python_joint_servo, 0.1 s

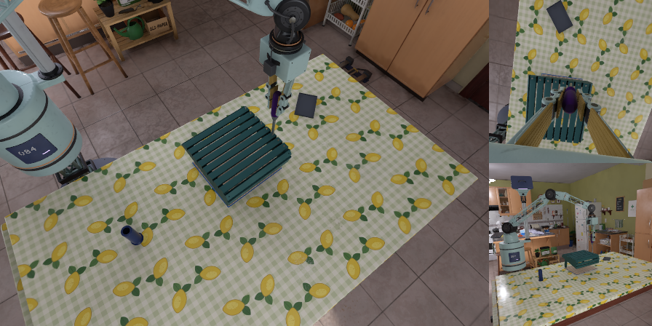R joints -53 54 63 0 63 140, 621 798 343, 0 0 -100, 100 7 0, 30. Torso joints 232. Base. Camera 1076 345 1050, -41 29 -87, 57 82 0
arm.servo_j([-0.934, 0.936, 1.092, -0.001, 1.108, 2.439])
arm.gripper.move(0.030)
torso.move(0.232)
base.move(0.000, 0.000, 0.000)

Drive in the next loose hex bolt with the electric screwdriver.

arm.servo_j([-0.934, 0.940, 1.090, -0.003, 1.109, 2.440])
arm.gripper.move(0.000)
